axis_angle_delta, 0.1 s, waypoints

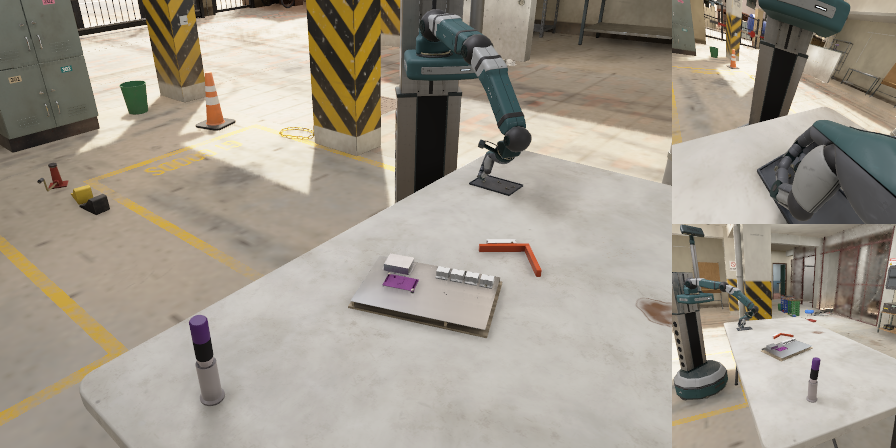R 536 107 26, -9 -40 -91, -98 21 0, 0, tips 18 38 106, 19 51 108, 7 44 68. Base. Camera 2287 -281 815, -88 -5 -48, -3 100 -4

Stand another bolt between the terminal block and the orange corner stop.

position: -0.2 0.7 0.3; rotation: -0.66 -0.24 0.71 0.1; thumb: 0.0 0.2 -0.1; index: 0.1 -0.2 -0.2; middle: 0.0 0.0 0.0
base: 0.0 0.0 0.1
